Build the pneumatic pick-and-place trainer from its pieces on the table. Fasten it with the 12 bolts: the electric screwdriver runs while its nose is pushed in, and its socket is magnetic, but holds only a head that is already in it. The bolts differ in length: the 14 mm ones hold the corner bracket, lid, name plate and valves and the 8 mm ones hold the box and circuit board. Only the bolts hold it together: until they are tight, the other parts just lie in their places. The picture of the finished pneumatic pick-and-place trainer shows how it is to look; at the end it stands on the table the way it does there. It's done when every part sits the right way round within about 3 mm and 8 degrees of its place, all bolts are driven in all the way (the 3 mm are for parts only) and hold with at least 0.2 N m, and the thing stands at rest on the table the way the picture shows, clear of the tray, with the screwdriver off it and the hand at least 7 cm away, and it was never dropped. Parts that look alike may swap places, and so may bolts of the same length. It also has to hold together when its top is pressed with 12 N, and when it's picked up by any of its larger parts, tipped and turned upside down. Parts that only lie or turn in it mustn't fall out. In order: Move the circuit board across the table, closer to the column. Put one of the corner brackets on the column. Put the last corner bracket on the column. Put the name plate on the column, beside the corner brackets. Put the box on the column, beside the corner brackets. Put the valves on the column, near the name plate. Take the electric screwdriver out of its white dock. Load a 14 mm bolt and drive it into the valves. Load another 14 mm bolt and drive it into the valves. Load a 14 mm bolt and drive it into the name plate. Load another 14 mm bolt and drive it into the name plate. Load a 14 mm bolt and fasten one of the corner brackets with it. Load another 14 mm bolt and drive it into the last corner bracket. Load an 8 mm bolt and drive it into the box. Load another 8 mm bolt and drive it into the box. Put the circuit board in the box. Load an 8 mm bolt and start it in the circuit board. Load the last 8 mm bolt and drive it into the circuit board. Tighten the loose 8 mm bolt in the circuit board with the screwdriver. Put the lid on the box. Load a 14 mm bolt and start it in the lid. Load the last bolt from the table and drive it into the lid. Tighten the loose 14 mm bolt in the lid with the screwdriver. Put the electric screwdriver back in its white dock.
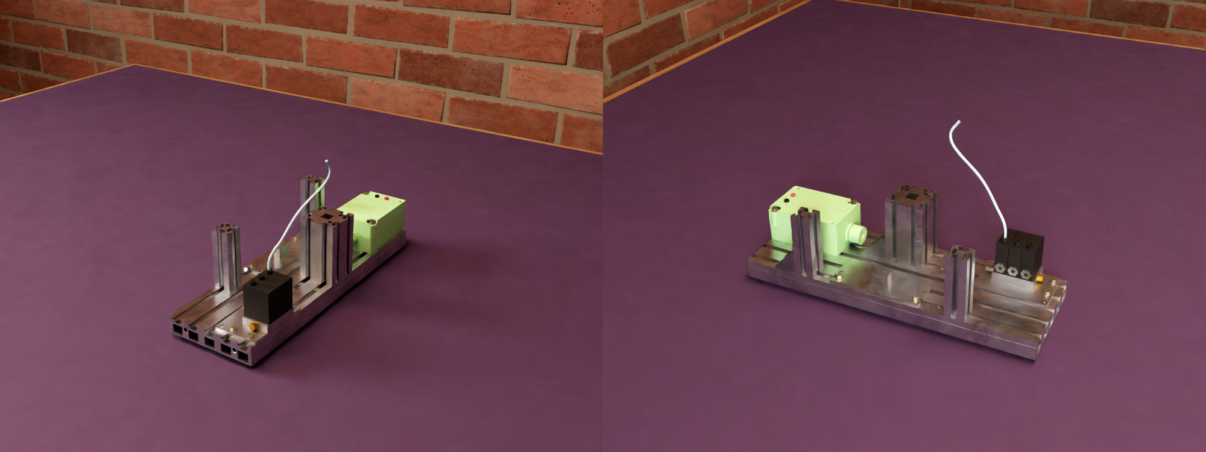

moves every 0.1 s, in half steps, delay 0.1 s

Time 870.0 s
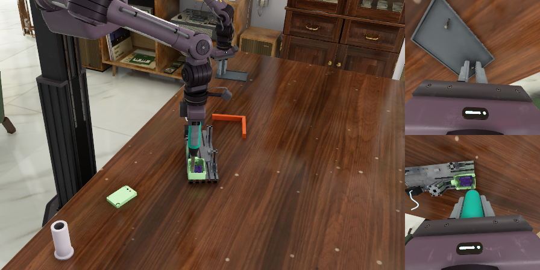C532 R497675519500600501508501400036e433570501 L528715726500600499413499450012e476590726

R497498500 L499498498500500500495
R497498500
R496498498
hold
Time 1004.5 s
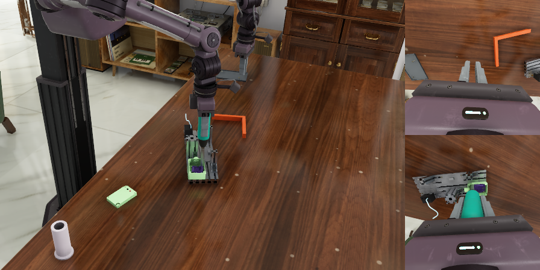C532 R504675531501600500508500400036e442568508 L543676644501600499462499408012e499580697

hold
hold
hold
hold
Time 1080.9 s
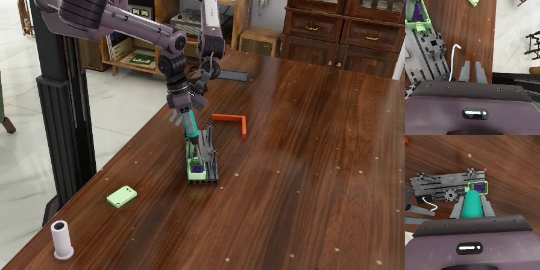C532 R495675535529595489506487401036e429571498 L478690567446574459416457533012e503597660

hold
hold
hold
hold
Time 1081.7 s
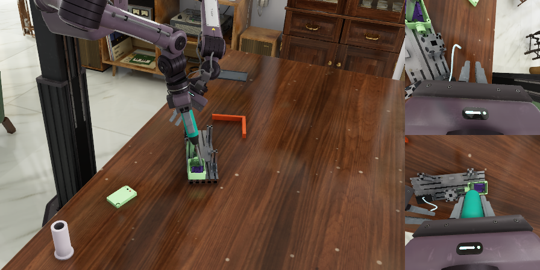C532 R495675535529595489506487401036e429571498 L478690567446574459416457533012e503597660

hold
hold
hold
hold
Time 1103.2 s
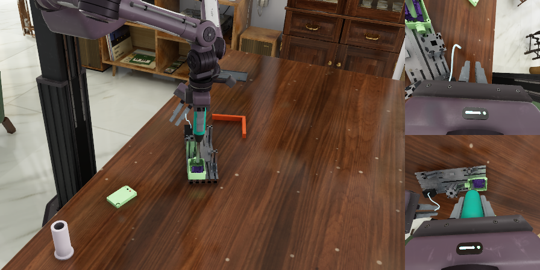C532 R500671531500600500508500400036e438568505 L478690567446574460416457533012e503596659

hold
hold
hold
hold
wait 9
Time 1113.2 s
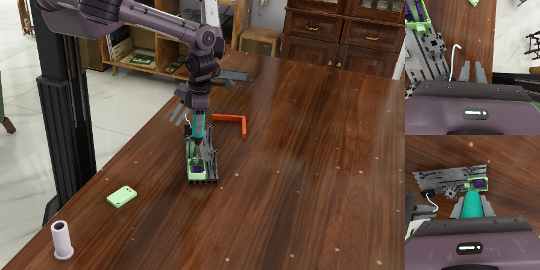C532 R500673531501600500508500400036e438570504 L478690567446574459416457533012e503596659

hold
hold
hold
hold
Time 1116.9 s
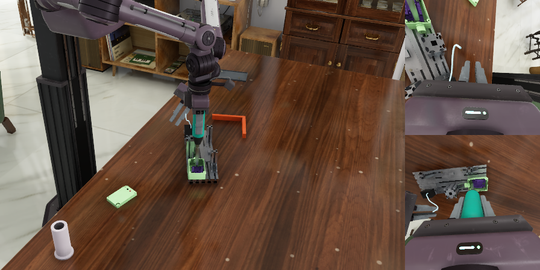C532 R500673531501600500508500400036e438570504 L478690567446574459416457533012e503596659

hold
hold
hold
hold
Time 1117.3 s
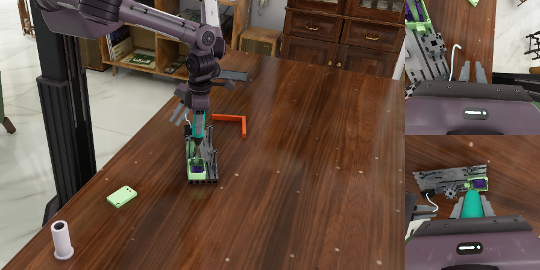C532 R500673531501600500508500400036e438570504 L478690567446574459416457533012e503596659

hold
hold
hold
hold
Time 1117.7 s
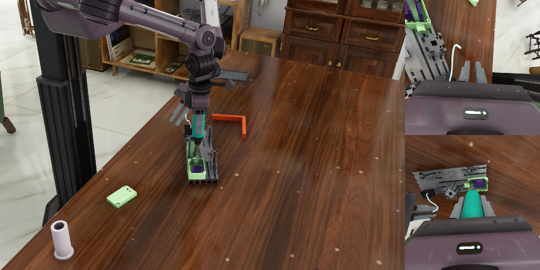C532 R500673531501600500508500400036e438570504 L478690567446574459416457533012e503596659

hold
hold
hold
hold
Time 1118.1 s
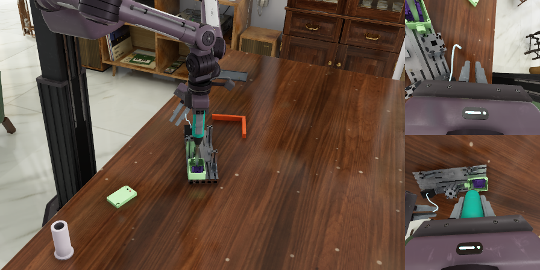C532 R500673531501600500508500400036e438570504 L478690567446574459416457533012e503596659

hold
hold
hold
hold
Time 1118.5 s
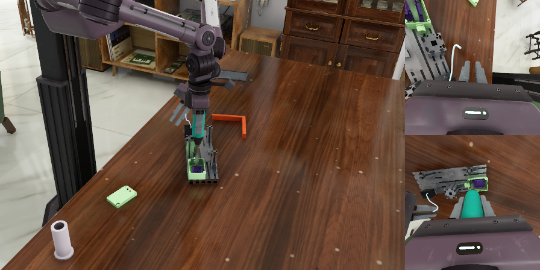C532 R500673531501600500508500400036e438570504 L478690567446574459416457533012e503596659

hold
hold
hold
hold
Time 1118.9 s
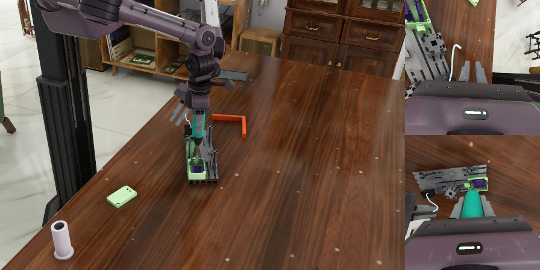C532 R500673531501600500508500400036e438570504 L478690567446574459416457533012e503596659

hold
R498494501
R501496502
R501492502
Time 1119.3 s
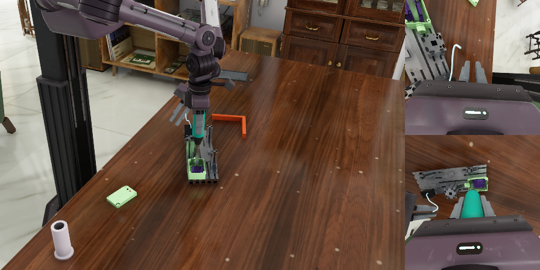C532 R500673531500600500508500400036e438570505 L478690567446574459416457533012e503596659

R500488500
R500484500
R502482499
R500482494
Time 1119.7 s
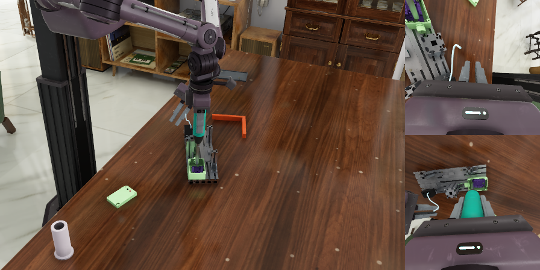C532 R500672531499600500508501400036e438569505 L478690567446574459416457533012e503596659

R502484487
R506488482
R509490477
R509494474
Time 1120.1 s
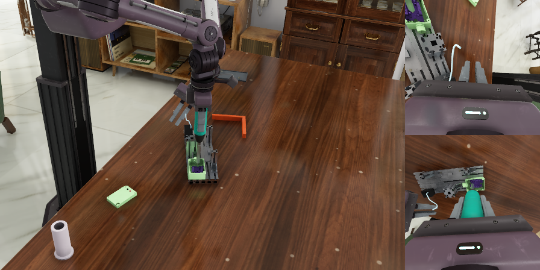C532 R501669528499600501508501400036e438568505 L478690567446574459416457533012e503596659

R508498475
R506500482
R502500490
R500500497
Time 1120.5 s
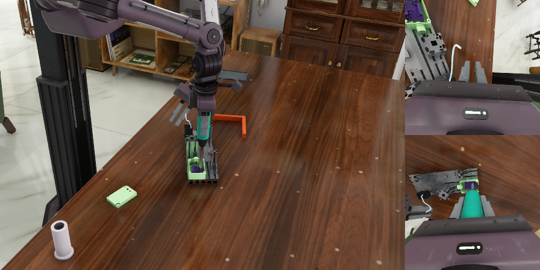C532 R503669522499600501508501400036e438568505 L478690566446574460416457533012e503596659

R498500501
hold
hold
hold
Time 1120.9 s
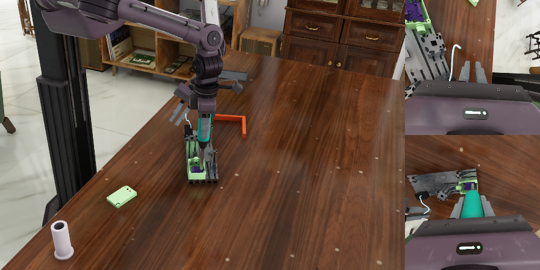C532 R504670522499600500508500400036e438569505 L478690567446574459416457533012e503596659

hold
hold
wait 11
R500498503
R500500503
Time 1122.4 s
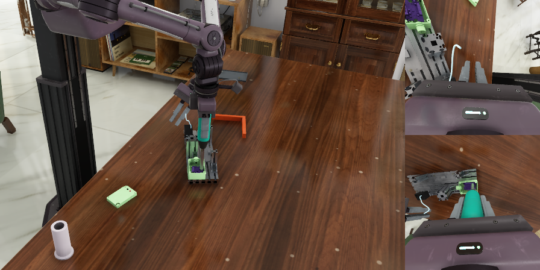C532 R504670522499600500508500400036e438569505 L478690567446574459416457533012e503596659

hold
R498498501
hold
R497498503
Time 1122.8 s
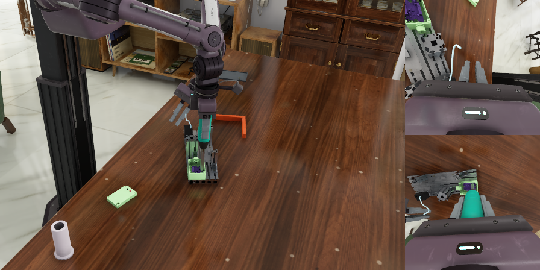C532 R504671522499600500508501400036e438569505 L478690567446574459416457533012e503596659

R497500503
hold
hold
R498502501
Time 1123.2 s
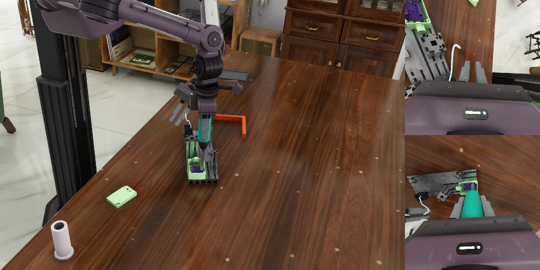C532 R504671522500600500508500400036e438569505 L478690567446574459416457533012e503596659

hold
hold
hold
hold
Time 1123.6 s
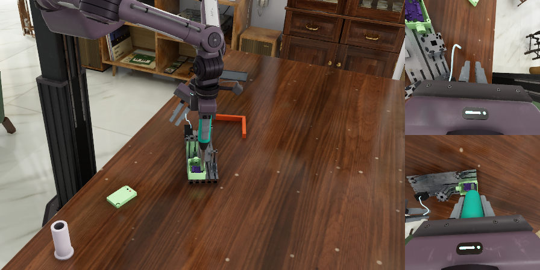C532 R504671522499600500508500400036e438569505 L478690567446574459416457533012e503596659

hold
hold
hold
hold
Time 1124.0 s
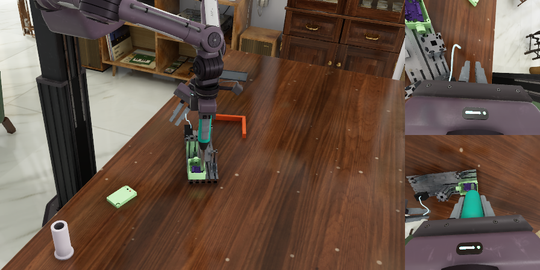C532 R504671522499600500508500400036e438569505 L478690567446574459416457533012e503596659

hold
hold
hold
hold
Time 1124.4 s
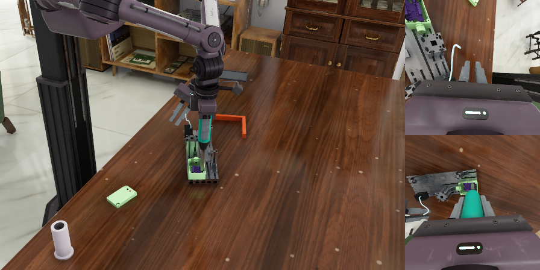C532 R504671522499600500508500400036e438569505 L478690567446574459416457533012e503596659

hold
hold
hold
hold
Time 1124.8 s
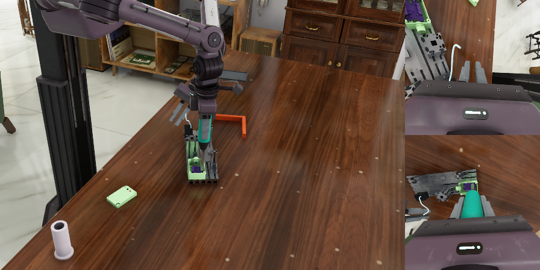C532 R504671522499600500508500400036e438569505 L478690567446574459416457533012e503596659

hold
hold
hold
hold
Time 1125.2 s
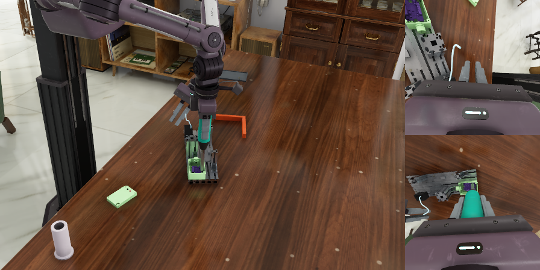C532 R504671522499600500508500400036e438569505 L478690567446574459416457533012e503596659

hold
hold
hold
hold
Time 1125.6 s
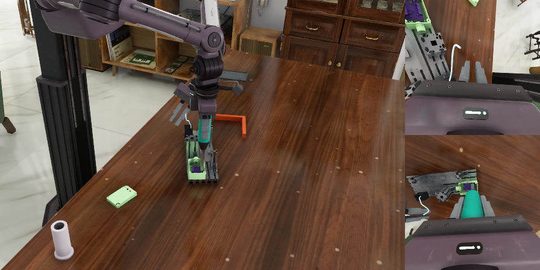C532 R504671522499600500508500400036e438569505 L478690567446574459416457533012e503596659

hold
hold
hold
hold
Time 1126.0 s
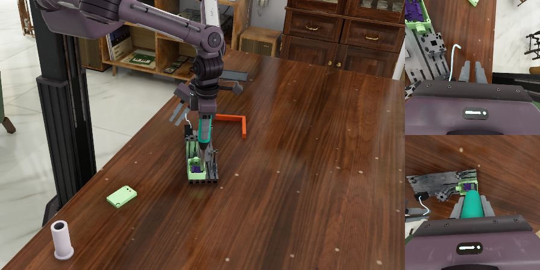C532 R504671522499600500508500400036e438569505 L478690567446574459416457533012e503596659

hold
hold
hold
hold
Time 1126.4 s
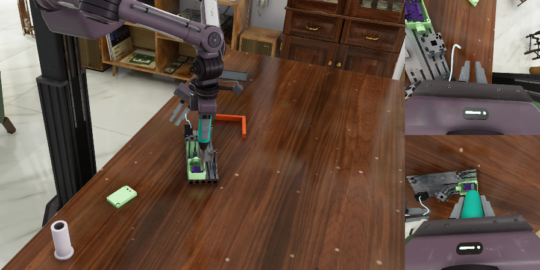C532 R504671522499600500508500400036e438569505 L478690567446574459416457533012e503596659

hold
hold
hold
hold
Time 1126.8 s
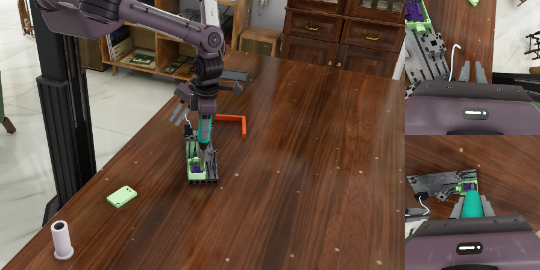C532 R504671522499600500508500400036e438569505 L478690567446574459416457533012e503596659

hold
hold
hold
hold
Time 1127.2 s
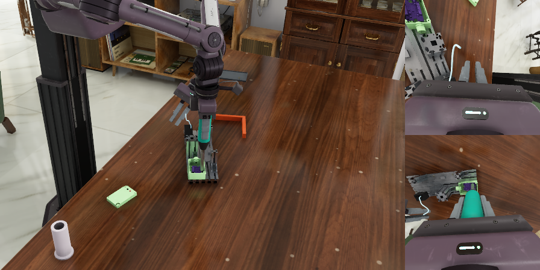C532 R504671522499600500508500400036e438569505 L478690567446574459416457533012e503596659

hold
hold
hold
hold
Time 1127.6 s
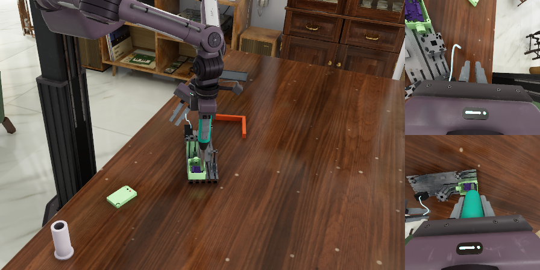C532 R504671522499600500508500400036e438569505 L478690567446574459416457533012e503596659

hold
hold
hold
hold
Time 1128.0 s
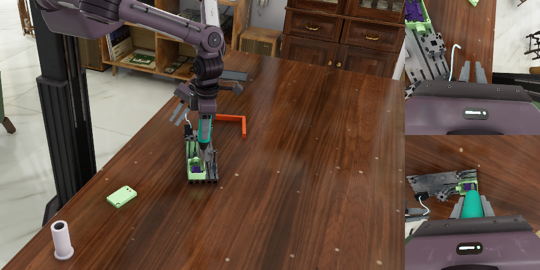C532 R504671522499600500508500400036e438569505 L478690567446574459416457533012e503596659

hold
hold
hold
hold
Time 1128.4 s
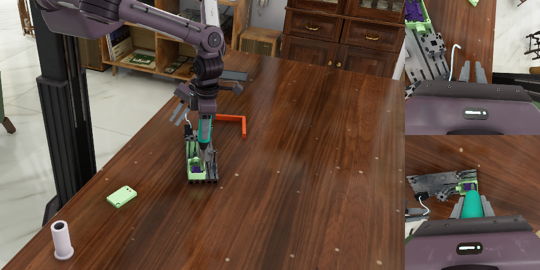C532 R504671522499600500508500400036e438569505 L478690567446574459416457533012e503596659

hold
hold
hold
hold
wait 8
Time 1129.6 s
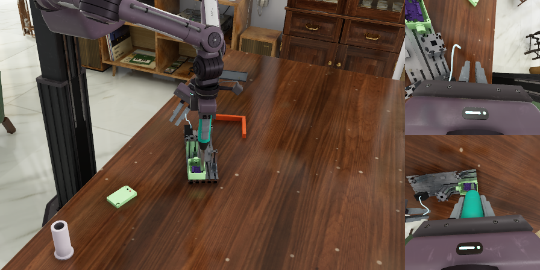C532 R504671522499600500508500400036e438569505 L478690567446574459416457533012e503596659

R497496503
R497494503
R498492501
R500488503
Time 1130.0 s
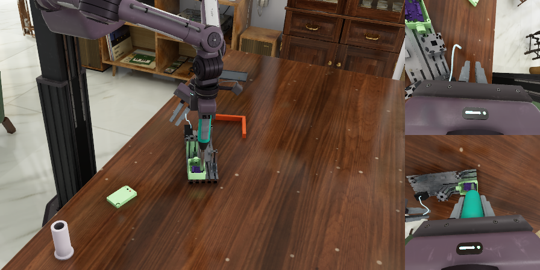C532 R504671522499600500508500400036e438569505 L478690566446574460416457533012e503596659

R498484507
R495484512
R493488519
R491492526
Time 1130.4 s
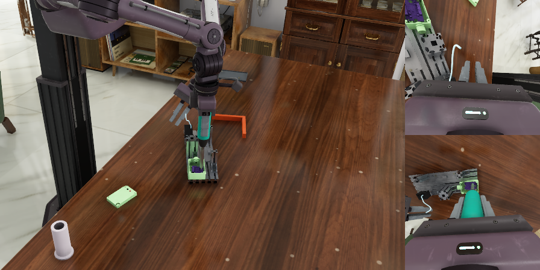C532 R503669523499600500508500400036e438568505 L478690567446574459416457533012e503596659

R491496529
R488498529
R488502526
R491506521
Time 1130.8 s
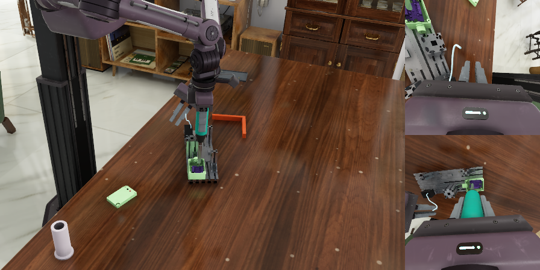C532 R501669529499600500508500400036e438568505 L478690567446574459416457533012e503596659

R495506512
R495506507
R497506505
R497504503
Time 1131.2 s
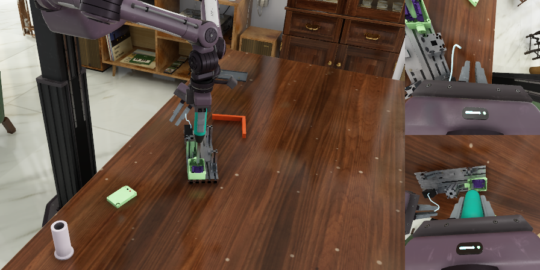C532 R501671531499600500508500400036e439569505 L478690567446574459416457533012e503596659

hold
hold
hold
hold
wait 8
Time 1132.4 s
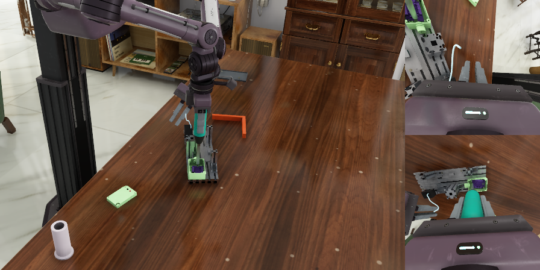C532 R501672531499600500508500400036e439570505 L478690567446574459416457533012e503596659

hold
hold
hold
hold
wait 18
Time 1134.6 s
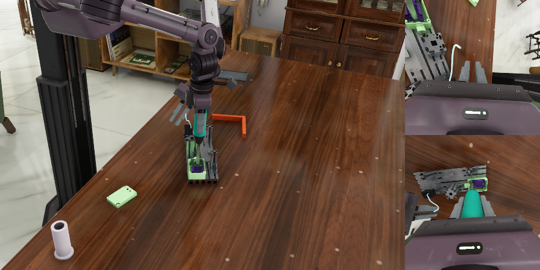C532 R501672531499600500508500400036e439570505 L478690567446574459416457533012e503596659

hold
hold
hold
hold
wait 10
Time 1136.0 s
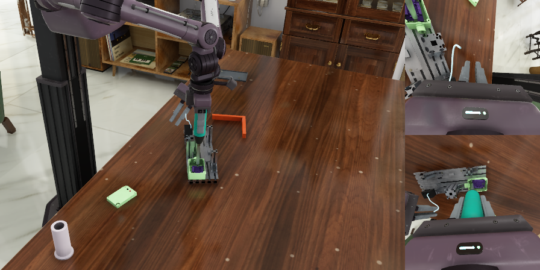C532 R501672531499600500508500400036e439570505 L478690567446574459416457533012e503596659

hold
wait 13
R498498504
R498502504
R500502503
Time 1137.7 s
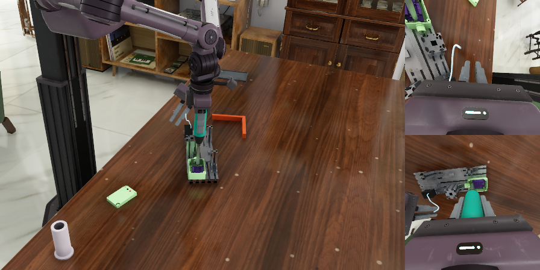C532 R501672531499600500508500400036e439570505 L478690567446574459416457533012e503596659

hold
R498498501
hold
R497496503
